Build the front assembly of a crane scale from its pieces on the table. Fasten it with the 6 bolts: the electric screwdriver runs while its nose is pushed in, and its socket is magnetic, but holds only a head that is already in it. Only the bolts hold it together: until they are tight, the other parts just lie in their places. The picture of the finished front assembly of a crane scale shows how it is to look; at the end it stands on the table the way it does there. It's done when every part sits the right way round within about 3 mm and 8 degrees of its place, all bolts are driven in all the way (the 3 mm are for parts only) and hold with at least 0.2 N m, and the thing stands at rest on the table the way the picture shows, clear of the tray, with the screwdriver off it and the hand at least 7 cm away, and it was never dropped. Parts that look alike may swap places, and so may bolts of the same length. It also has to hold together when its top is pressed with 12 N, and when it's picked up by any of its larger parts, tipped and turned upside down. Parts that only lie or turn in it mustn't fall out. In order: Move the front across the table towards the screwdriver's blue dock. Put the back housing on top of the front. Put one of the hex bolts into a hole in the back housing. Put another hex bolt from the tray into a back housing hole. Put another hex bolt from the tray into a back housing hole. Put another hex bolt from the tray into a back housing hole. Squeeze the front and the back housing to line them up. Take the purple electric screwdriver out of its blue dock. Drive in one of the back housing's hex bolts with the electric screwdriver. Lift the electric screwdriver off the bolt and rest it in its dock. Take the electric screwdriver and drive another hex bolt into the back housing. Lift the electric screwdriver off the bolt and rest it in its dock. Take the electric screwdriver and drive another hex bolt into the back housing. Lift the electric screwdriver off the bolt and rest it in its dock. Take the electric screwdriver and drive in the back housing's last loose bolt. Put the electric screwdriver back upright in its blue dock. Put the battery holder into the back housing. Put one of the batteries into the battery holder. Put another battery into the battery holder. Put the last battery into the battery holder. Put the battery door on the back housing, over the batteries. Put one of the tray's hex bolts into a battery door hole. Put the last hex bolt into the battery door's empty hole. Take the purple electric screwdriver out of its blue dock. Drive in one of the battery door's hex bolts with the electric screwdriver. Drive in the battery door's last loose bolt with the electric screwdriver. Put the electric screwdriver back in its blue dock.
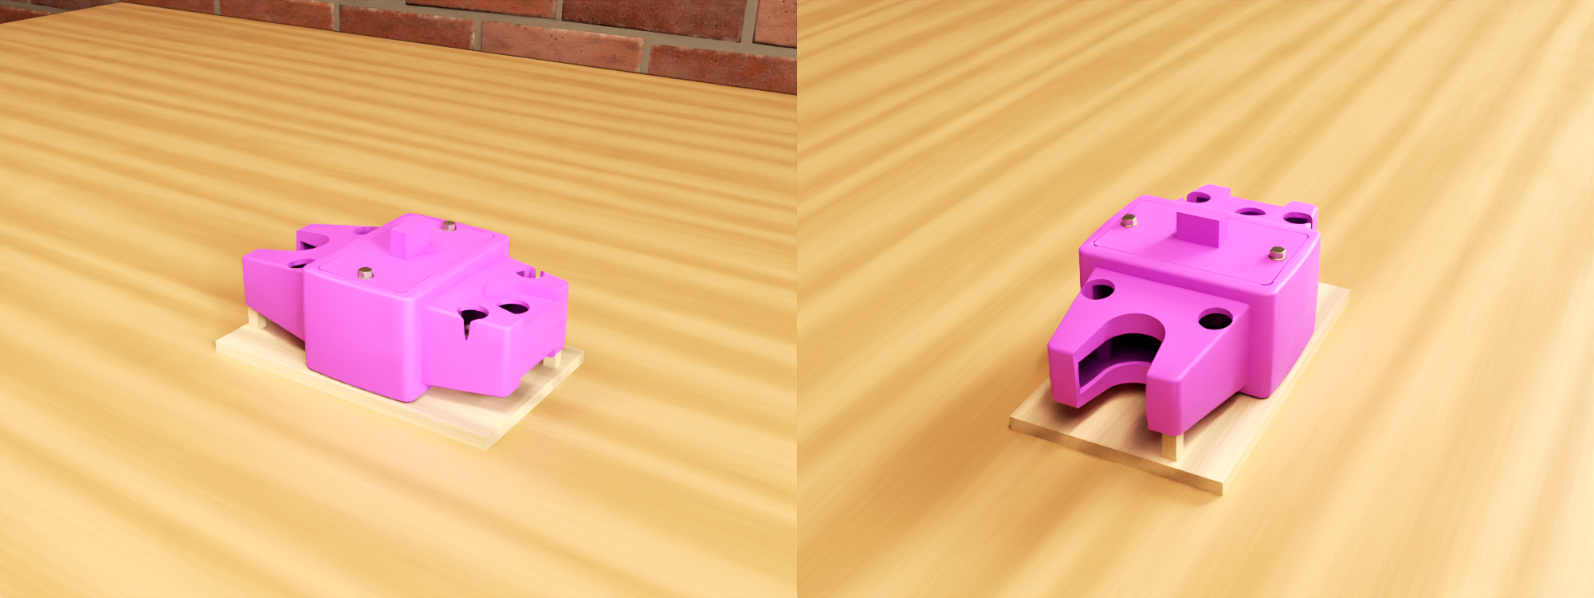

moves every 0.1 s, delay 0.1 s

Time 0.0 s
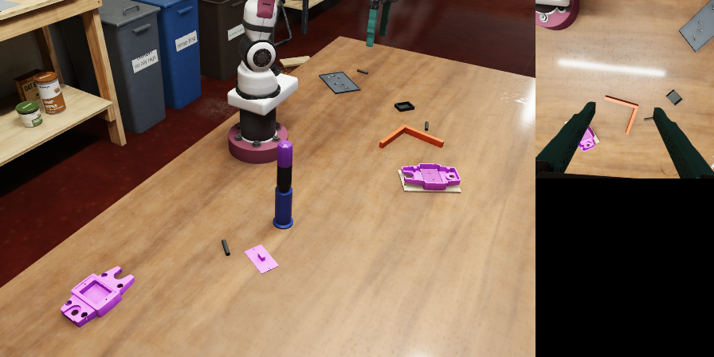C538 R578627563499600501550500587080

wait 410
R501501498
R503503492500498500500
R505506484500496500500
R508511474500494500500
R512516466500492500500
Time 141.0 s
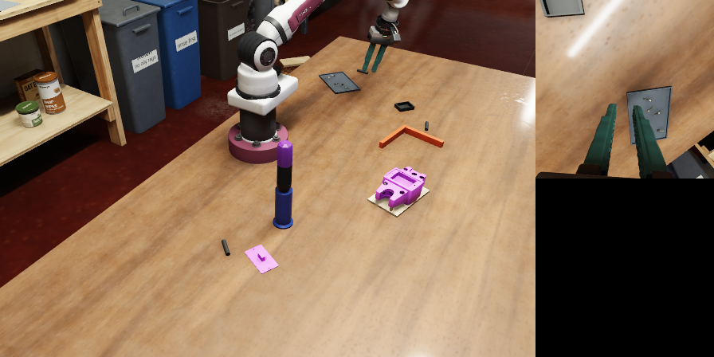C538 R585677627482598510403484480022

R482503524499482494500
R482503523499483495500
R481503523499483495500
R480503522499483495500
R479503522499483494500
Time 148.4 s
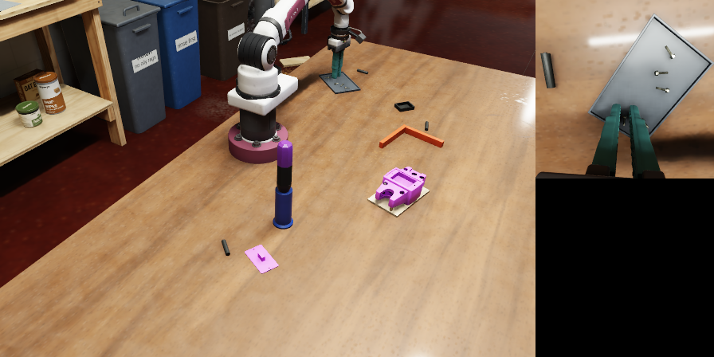C538 R563696650500600498434499425012

hold
hold
hold
hold
hold
hold
hold
hold
hold
hold
hold
hold
hold
hold
hold
R500501500500500500488
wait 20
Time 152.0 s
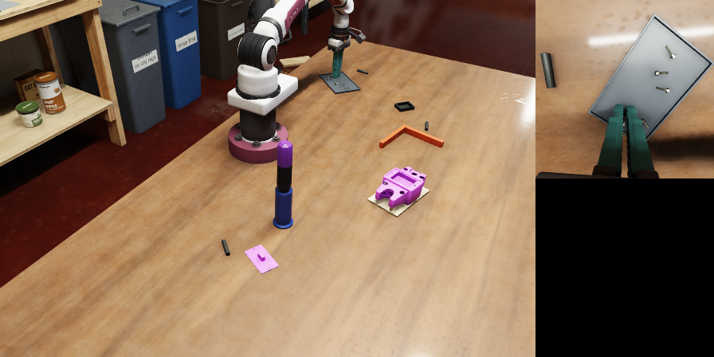C538 R563696650501600499434499425005

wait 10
R500500499
R501493498
R503484496499501500500
R509477487496503499500
R516475475493504499500
R523480463490506499500
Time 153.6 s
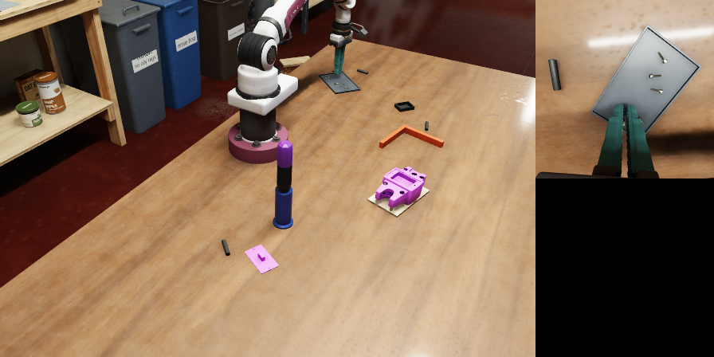C538 R565688646501600496432498426005

R528487455487508499500
R528490451486509498500
R527490449486509498500
R525490448485509498500
R524491448485509498500
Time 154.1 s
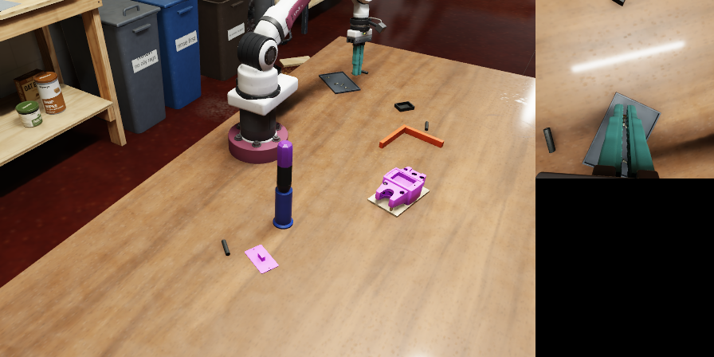C538 R579681622501597474422485439005

R523491447485509498500
R521491445485510498500
R519491445485510498500
R517491445485510498500
R515492444485510498500
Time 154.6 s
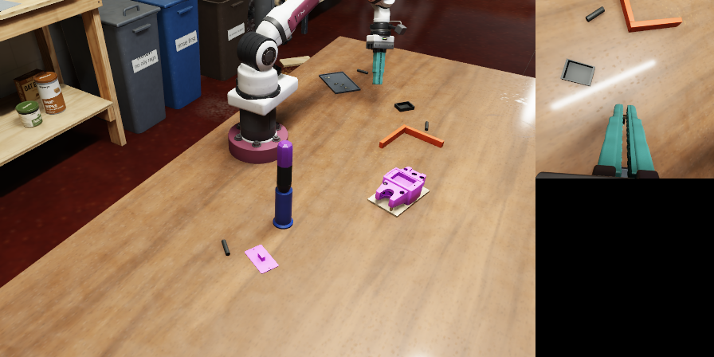C538 R589677597498589454413475457005

R514492443485510498500
R512492443484510498500
R510493443484511498500
R508493443484511498500
R505493444484511498500
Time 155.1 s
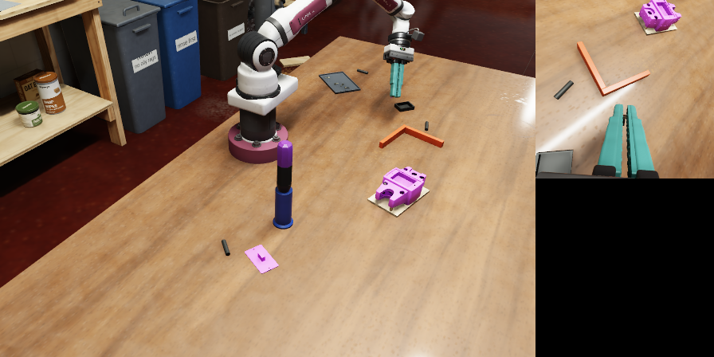C538 R596673568489574434406470482005

R502493444484511498500
R500494444483511497500
R499495445483511497500
R498495446484511498500
R495496448484510498500
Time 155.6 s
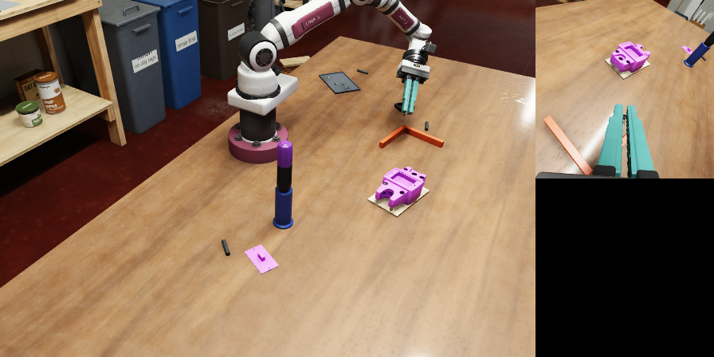C538 R597670539476554419404473510005

R493498449483510497500
R492498451483510497500
R490498452483510497500
R488499453483510497500
R487502456484509497500
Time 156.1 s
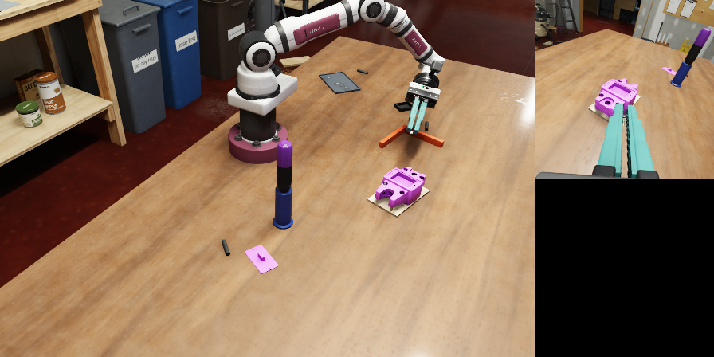C538 R592669510460529413408486537005

R489511464487507498500
R491520474490505498500
R495522486494503499500
R498517495
R500509499
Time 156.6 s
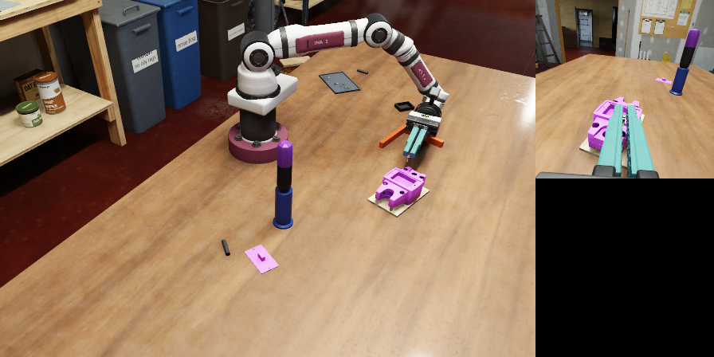C538 R588676496452514414413496548005

hold
hold
R500500500
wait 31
R500501500499500500500
R499506499
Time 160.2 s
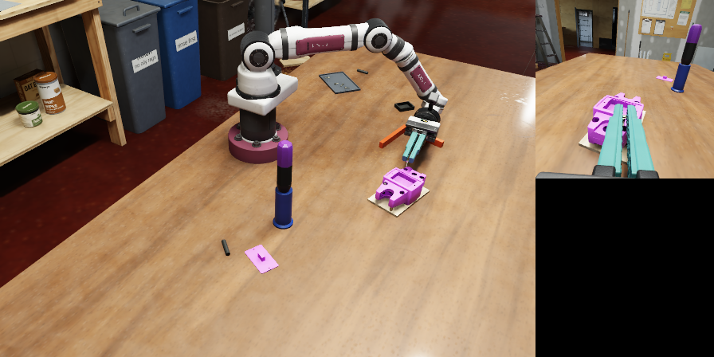C538 R588678496452514413412496548005

R499510499499500500500
R499510499499500500500
R500507500
R500504500
hold
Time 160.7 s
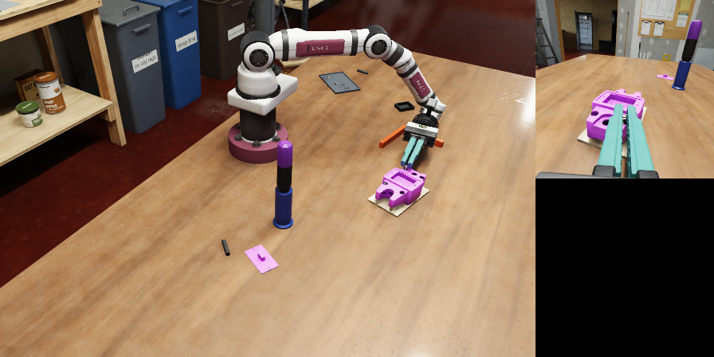C538 R588682496452512413412497548005

hold
hold
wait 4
R500500500499500500500
R500501500
hold
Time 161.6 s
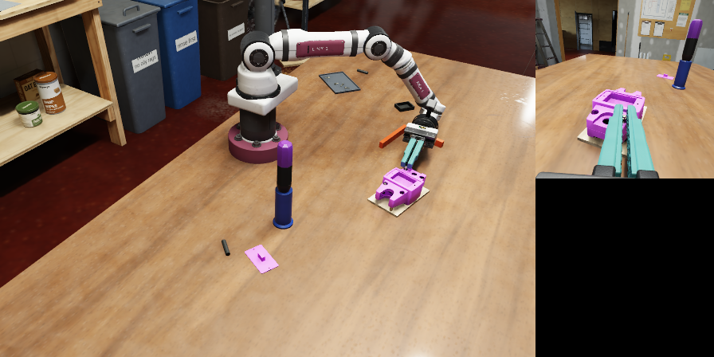C538 R588683496452512413412497548005

R500501500
R500502500
R500502500
hold
R500501500
